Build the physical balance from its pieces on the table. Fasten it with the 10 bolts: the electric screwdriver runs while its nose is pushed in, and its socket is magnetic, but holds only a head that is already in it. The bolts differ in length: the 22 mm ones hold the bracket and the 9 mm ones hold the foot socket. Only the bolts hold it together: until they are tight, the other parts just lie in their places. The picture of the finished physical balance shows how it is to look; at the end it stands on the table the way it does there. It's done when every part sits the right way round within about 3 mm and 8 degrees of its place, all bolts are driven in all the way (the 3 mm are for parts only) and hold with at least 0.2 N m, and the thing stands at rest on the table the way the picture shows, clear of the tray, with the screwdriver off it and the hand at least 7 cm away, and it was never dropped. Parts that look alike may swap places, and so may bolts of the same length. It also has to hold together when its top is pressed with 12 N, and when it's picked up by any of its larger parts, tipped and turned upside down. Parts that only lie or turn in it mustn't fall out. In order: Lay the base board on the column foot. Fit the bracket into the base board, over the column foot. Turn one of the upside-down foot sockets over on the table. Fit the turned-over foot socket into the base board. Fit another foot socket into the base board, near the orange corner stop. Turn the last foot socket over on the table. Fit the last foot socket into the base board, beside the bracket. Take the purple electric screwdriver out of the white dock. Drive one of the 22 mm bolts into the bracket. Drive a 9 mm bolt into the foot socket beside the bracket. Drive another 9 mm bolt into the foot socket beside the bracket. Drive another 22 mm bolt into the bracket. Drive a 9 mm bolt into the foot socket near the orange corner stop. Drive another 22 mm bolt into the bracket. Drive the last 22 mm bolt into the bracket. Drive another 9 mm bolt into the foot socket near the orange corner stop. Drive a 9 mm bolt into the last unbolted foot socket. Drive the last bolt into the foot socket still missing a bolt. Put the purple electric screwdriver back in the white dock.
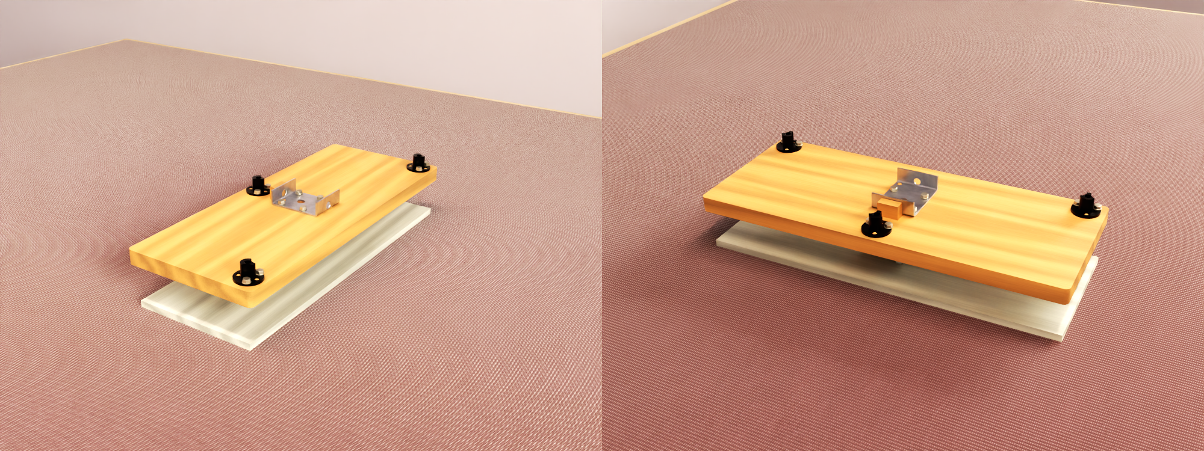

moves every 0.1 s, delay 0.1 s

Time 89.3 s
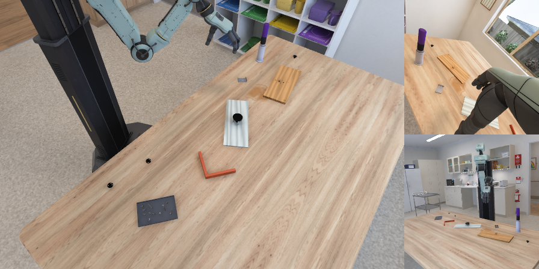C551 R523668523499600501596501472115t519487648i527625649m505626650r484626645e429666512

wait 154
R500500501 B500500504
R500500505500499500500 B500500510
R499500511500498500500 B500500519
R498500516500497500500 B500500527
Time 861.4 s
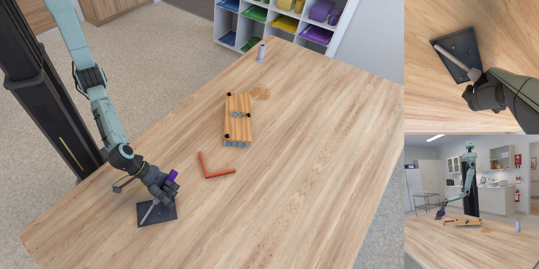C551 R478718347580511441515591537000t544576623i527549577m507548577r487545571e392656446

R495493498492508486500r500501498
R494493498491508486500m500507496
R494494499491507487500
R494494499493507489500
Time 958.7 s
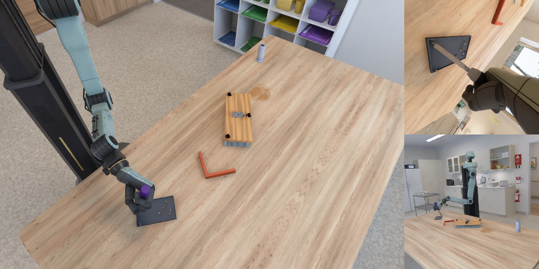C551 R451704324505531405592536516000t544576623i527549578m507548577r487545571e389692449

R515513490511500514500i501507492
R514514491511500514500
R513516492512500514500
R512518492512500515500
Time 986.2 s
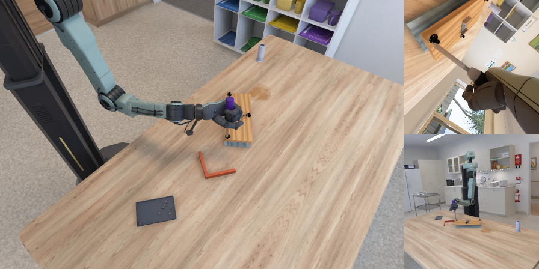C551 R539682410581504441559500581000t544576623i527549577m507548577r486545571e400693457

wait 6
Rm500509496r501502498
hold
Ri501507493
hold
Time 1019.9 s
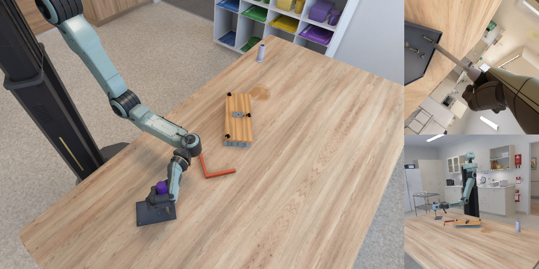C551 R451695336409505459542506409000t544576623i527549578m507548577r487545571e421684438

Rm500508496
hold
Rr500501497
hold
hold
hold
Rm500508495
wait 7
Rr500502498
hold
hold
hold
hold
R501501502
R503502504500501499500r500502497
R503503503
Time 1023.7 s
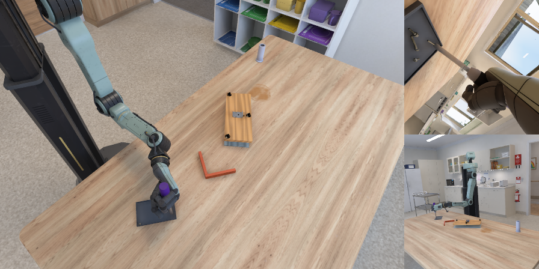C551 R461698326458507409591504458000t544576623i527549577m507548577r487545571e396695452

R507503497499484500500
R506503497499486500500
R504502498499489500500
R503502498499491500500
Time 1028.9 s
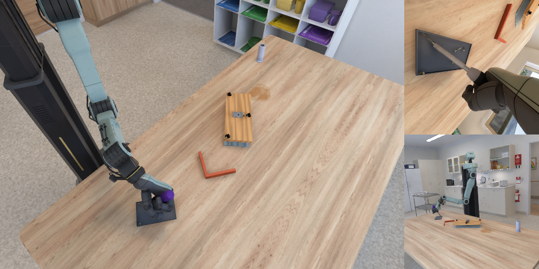C551 R467711324518544412575552541000t544576623i527549578m506548578r487545571e399689433

R512519496508500517500
R511520497508500517500i501507493m500508495
R510521498508499517500
R508520499508500516500
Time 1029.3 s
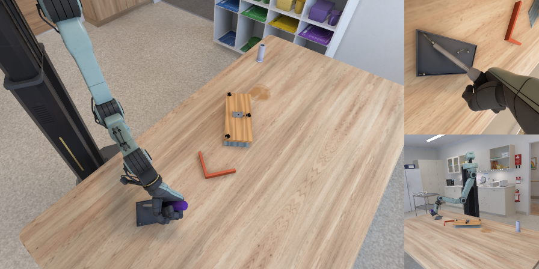C551 R472721323505555417560565547000t544576623i527549578m507548577r487545571e410682424

R505511499506500510500
R502503501m500508495
R499499501501500500500
Rr500501497
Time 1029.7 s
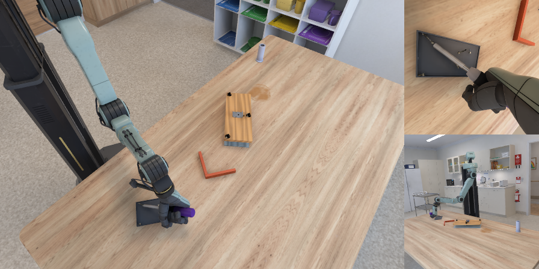C551 R473726323498560420551569551000t544576623i527549578m507548577r487545571e414679421

R500499500501500500500
hold
hold
hold
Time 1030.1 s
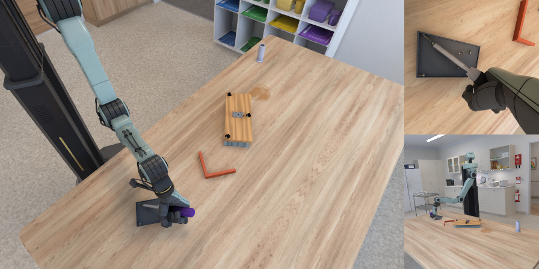C551 R473725322498560420551569551000t544576623i527549578m507548577r487545571e414679421

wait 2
R500499501
hold
Rm501508495
hold
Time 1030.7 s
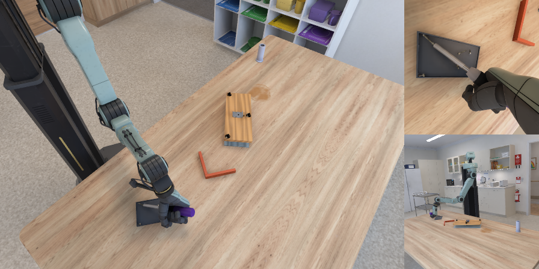C551 R473725323498560420551569551000t544576623i527549578m508548577r487545571e414679421

hold
hold
hold
Rm499508495
hold
hold
hold
hold
hold
hold
Rr499502497
Rm500508496
hold
hold
Rr500502497
hold
hold
hold
hold
Rm500508495r500502497
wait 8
Ri501507493
R500501500
R500503501500500501500r501502498
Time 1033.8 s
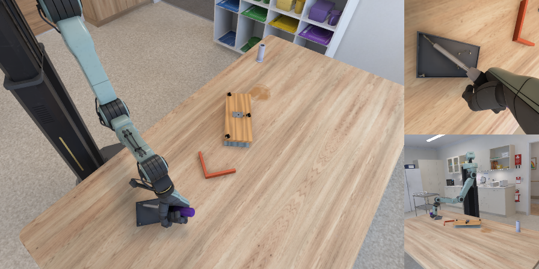C551 R473726322498560420551569551000t544576623i527549577m507548577r487545571e414679421

R501504503500499501500
R501503504501497500500
R498502503
R495501502r500501497
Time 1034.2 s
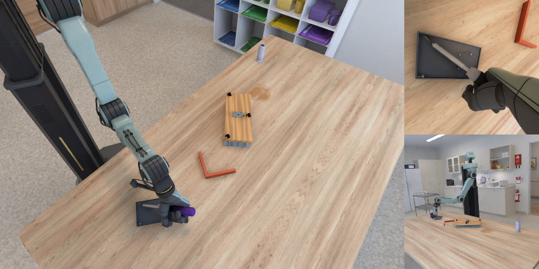C551 R473727324499560420549570552000t544576623i527549577m507548577r487546571e414679421

R493500502
R493500502498501500500r499501497
R494497500493504502500
R494495499488506503500
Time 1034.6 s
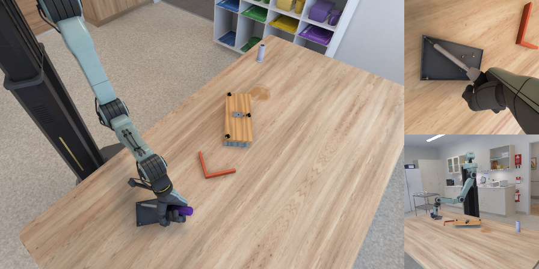C551 R471726324495557418549573548000t544576623i527549577m507548577r487545571e413681423

R493494500485507504500
R493494501484507505500
R494494501485507505500
R494494501485507505500
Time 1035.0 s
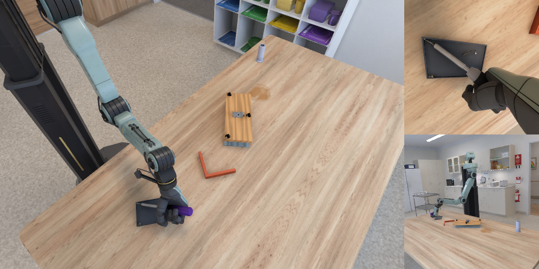C551 R468723323481538409547584525000t544576623i527549577m507548577r486545571e413684430

R494493501484506505500
R494492502484506505500
R494493502484506505500
R494493503484506505500
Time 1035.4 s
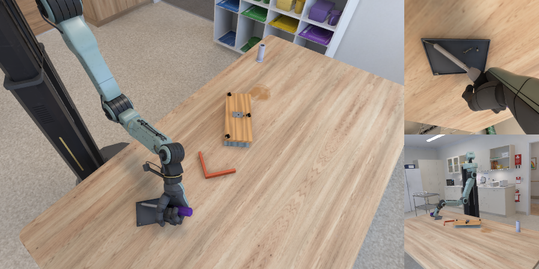C551 R466718323467515407542591500000t544576623i527549577m507548577r486545571e414685434

R495493503485505505500
R495493503485505506500
R496493504484506506500
R496494504484506506500
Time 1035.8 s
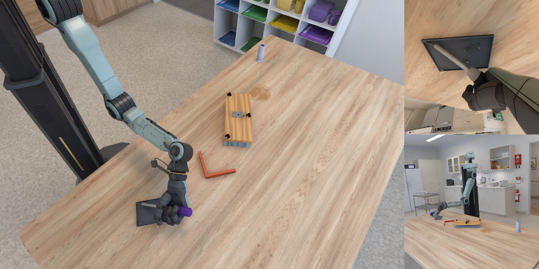C551 R464714324456492411534591475000t544576623i527549577m507548577r486545571e417685436

R495494505485505506500
R495494505486504505500r501501497
R496494503491502504500
R496494502i500508494
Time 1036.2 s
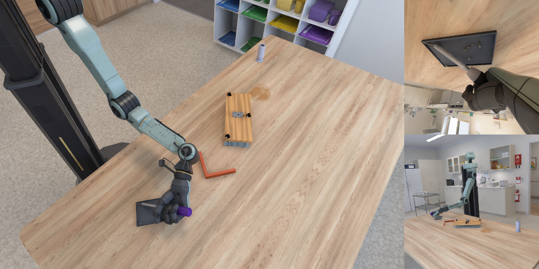C551 R463710326449474418525587457000t544576623i527549577m507548577r487545571e421683436

R495494502
R495495501
R498496501m500508496
R501499500502497501500
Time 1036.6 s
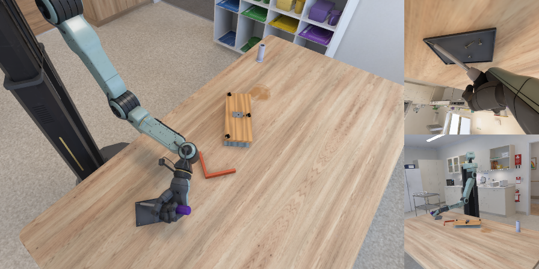C551 R462708326449473418525586456000t544576623i527549578m507548577r487545570e420684437

R503502498506495499500i501507493r499501498
R504502496510494497500
R505503496513493496500m499508496
R504505496515492495500r500502498
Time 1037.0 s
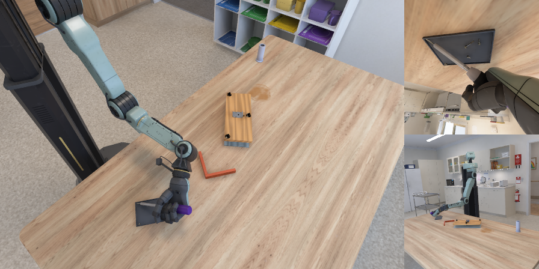C551 R464710325455486412531590470000t544576623i527549578m507548577r486545571e418685437

R504505496515491495500
R505505496515492494500
R505506497515492494500
R504506497516492494500
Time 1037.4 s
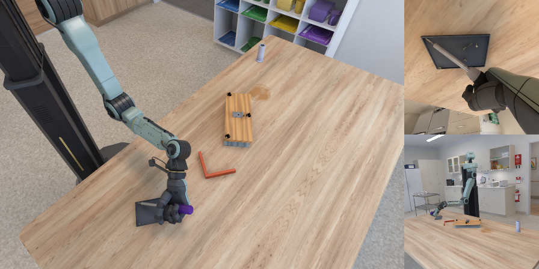C551 R467714323467509406541591495000t544576623i527549578m506549578r487545571e415685436

R504506497516492494500m500508495
R505505496515492494500
R505506498515492495500
R505506499516492495500r500501497
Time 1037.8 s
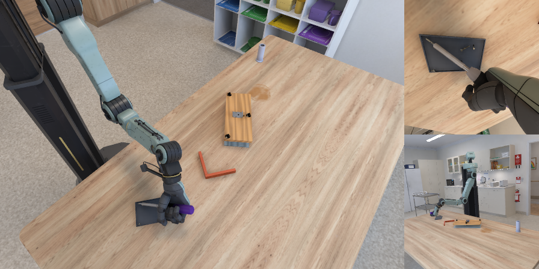C551 R470718322481532407547586520000t544576623i527549578m507548577r487545571e414684431

R505505500516492494500
R506504501516493494500
R505506502516493495500
R504505501515493495500m501508495
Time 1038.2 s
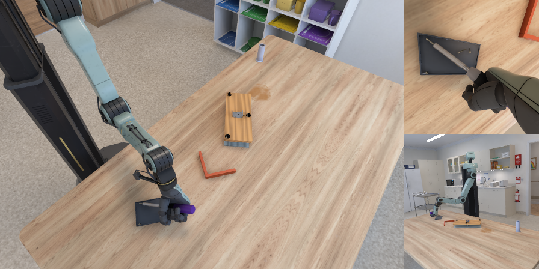C551 R473722323495553416549575544000t544576623i527549578m507548577r487545571e414681424

R502503501509496497500
hold
R500500501502500500500
R500499501
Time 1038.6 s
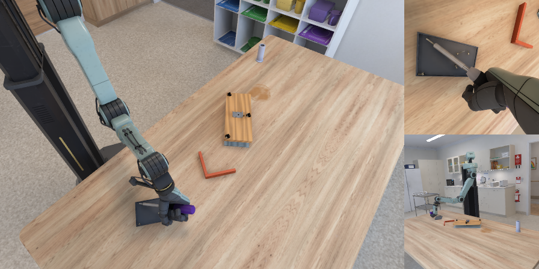C551 R474723323499560420549570552000t544576623i527549578m508548577r487545571e414679421

hold
hold
Rm499508495
hold
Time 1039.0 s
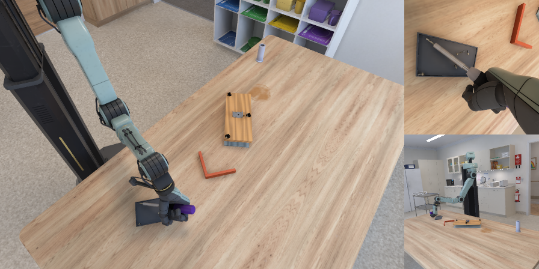C551 R474723324499560420549570552000t544576623i527549578m507548577r487545571e414679421

Ri501507492
hold
hold
hold
Ri501507493
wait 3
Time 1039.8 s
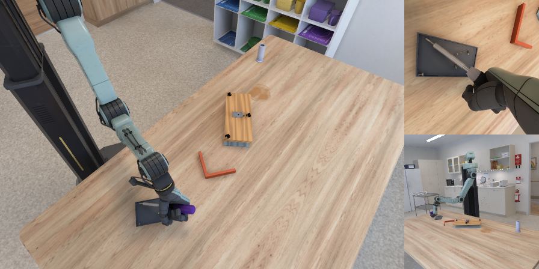C551 R474723324499560420549570552000t544576623i527549577m507548577r487545571e414679421

Rm500508496
Rr500502498
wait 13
Rm501508495
hold
hold
Ri500508493
Rr499501498
Rm500508495
hold
Rm499508495
hold
hold
hold
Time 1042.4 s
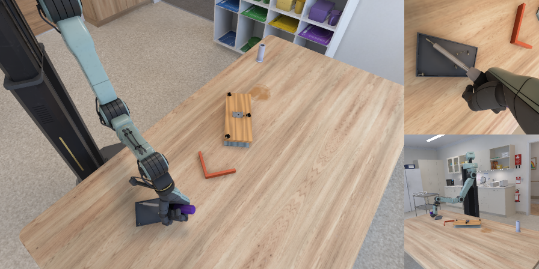C551 R474723324499560420549570552000t544576623i527549577m507548577r486545571e414679421

R501497503500499499500r500502497
R506490509500498498500
R512484516501498496500r501502497
R518482523501497494500i501507493m500508496
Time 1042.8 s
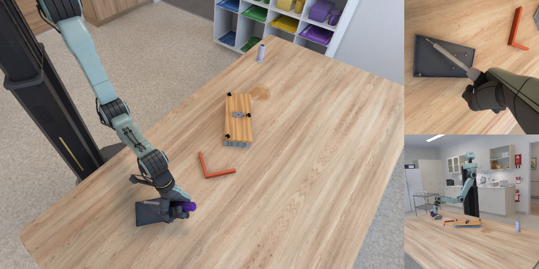C551 R477719327503560420551568553000t544576623i527549577m507548577r486545571e414680423

R521483528501496493500
R523484532501495492500
R526483535501494491500
R527483536501494491500
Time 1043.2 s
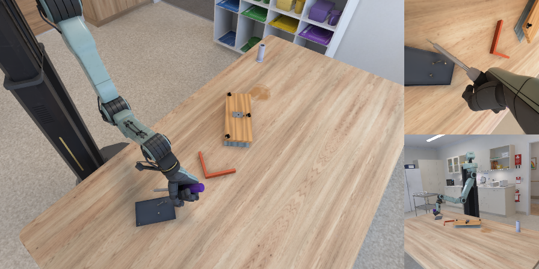C551 R488712341516559421554561557000t544576623i527549577m507548577r487545571e413684430

R528482537501495491500
R528483537501495490500
R528483537501494490500m500508495
R526483536501494490500r499501497
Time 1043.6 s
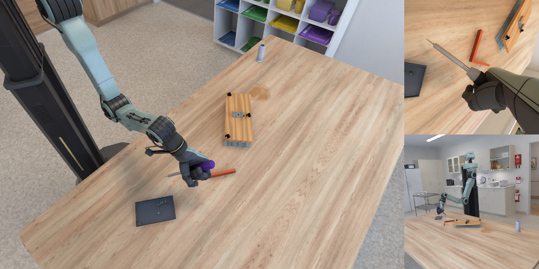C551 R500705358531556423558553562000t544576623i527549577m507548577r487545571e412687437

R525483536501494490500
R525484537501493490500
R525483538500493490500i501507493
R524483538501494490500
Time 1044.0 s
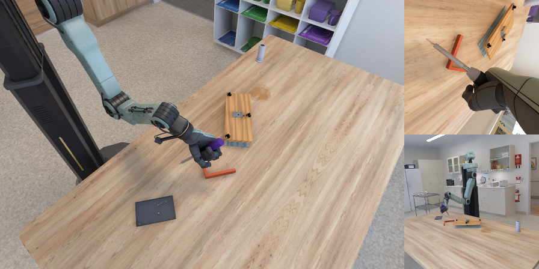C551 R512697374546551427559544568000t544576623i527549577m507548577r486545570e411689443

R524483538501494490500
R524483537501494490500r500501498
R523483537501493490500
R522482537500493490500
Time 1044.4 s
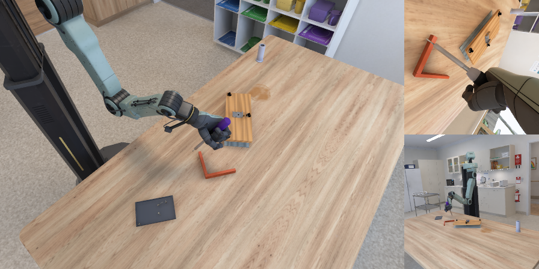C551 R523689391559543432559534573000t544576623i527549577m507548577r486545571e410691449

R521482538501493490500
R521484539501493490500
R521484538501494489500
R522483538501494489500
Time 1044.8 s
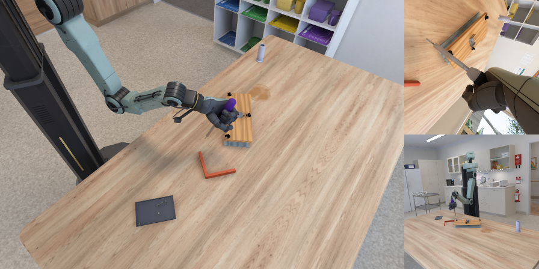C551 R533682409571533438557525579000t544576623i527549577m507548577r486545571e409692454

R522483539501493490500r501502498
R522484539500493489500
R522486539500493489500
R522488540501492489500
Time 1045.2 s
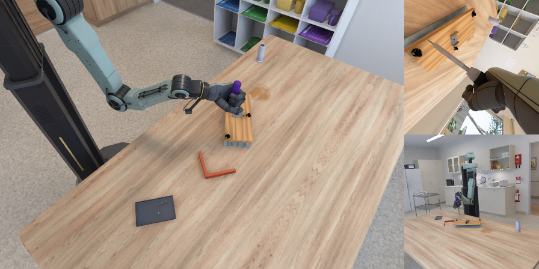C551 R544675426581521446552515584000t544576623i527549577m507548577r487545571e410692458

R522491539501492489500
R519497535500493490500r499502498
R516502530500495492500
R512509522501496494500
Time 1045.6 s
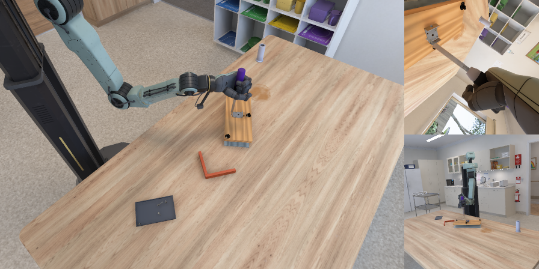C551 R553672443588509453546507588000t544576623i527549577m507548577r487545571e411692461

R507513514501497496500
R503515506500498498500
R501513502
R500507500
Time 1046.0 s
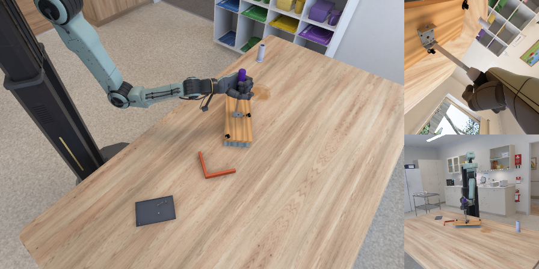C551 R555678447590505456544505590000t544576623i527549577m507548577r487545571e409693462

Rr500501497
hold
hold
hold
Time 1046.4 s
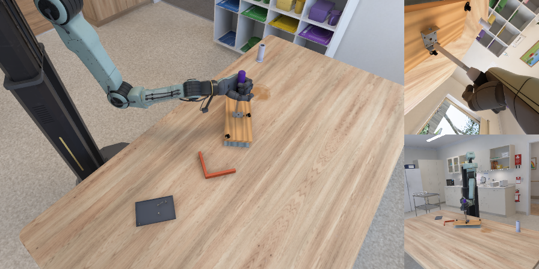C551 R555679447590505456544505590000t544576623i527549577m507548577r487545571e409693462

hold
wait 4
R500499500500500501500
hold
hold
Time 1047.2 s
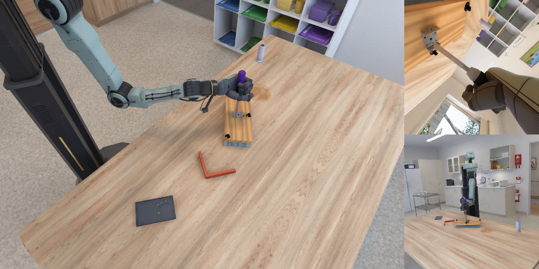C551 R555679447590505456544506590000t544576623i527549577m507548577r487545571e409693462

Rr500502498
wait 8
Rm500508496
hold
Rr500502497
hold
hold
hold
hold
hold
hold
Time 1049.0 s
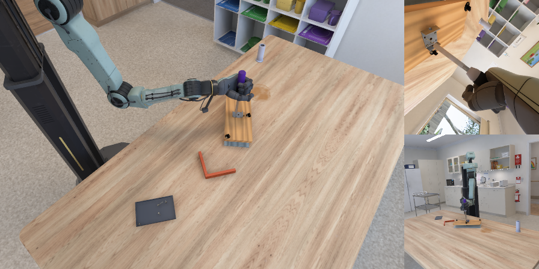C551 R555679447590505456544506590000t544576623i527549577m507548577r487545571e409693462

hold
hold
Ri500508493
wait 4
Rm500508495r499501497
hold
Ri501507493
hold
hold
hold
Rr500502497
hold
hold
Rr501502498
hold
hold
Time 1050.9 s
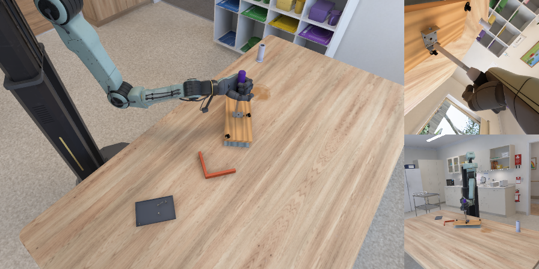C551 R555679447590505456544506590000t544576623i527549577m507548577r487545571e409693462

hold
R500501500
hold
R500501500r499501497
hold
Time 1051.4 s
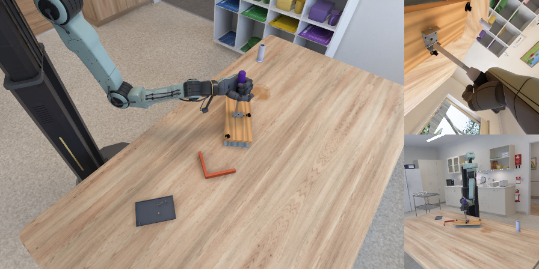C551 R555679447590505456544506590000t544576623i527549577m507548577r487545571e409693462

hold
R500499500
hold
hold
R500500500
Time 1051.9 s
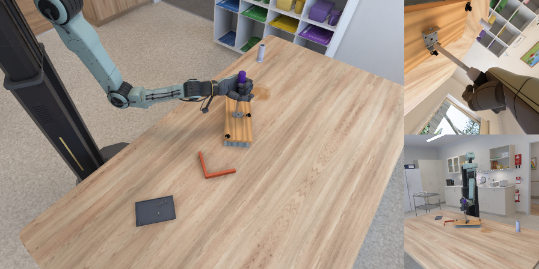C551 R555679447590505456544506590000t544576623i527549577m507548577r486545570e409693462

hold
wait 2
Rr500502498
Ri501507493
hold
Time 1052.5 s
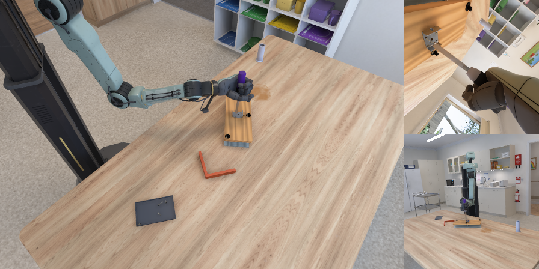C551 R555679447590505456544506590000t544576623i527549577m507548577r487545571e409693462

R500501500m500508496
R500504500e501504500
R500506500
hold
hold
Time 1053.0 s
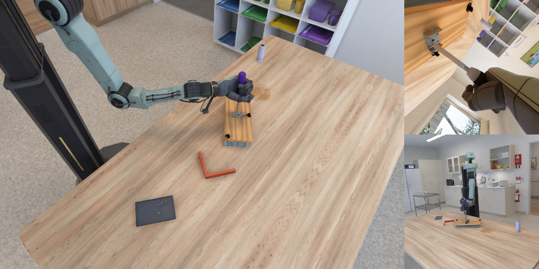C551 R555680446590505456544505590000t544576623i527549577m507548577r487545571e410694462

hold
R500503501
Rr501501497
hold
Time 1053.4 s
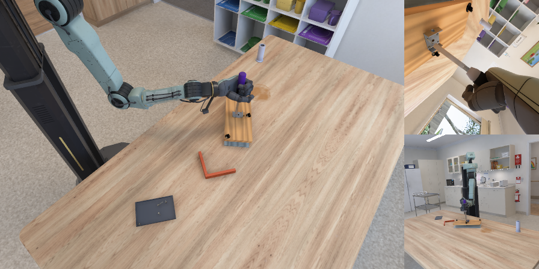C551 R555680446590505456544506590000t544576623i527549577m507548577r487545571e410694462

hold
hold
hold
Rr499501498
